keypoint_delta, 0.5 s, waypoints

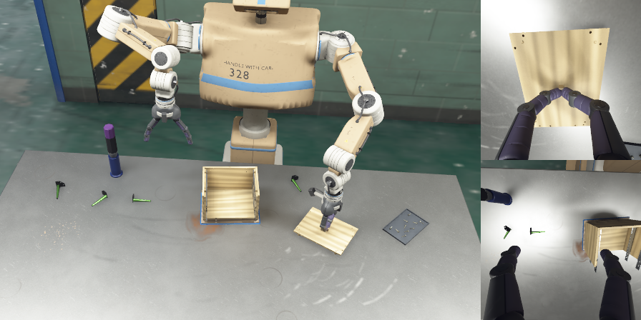R -209 1145 1386, 0 100 0, 100 0 -7, 126, tips 0 -74 146, 0 74 147. L 338 1386 1225, 0 100 -1, 56 0 83, 0, tips 0 8 145, 0 -5 145. Base. Camera 1416, 2 66 75, 100 -3 0

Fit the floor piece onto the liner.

R500500500500500500500500500i500500500 L500459501501499500501499500t500478487i500532479 B500500500
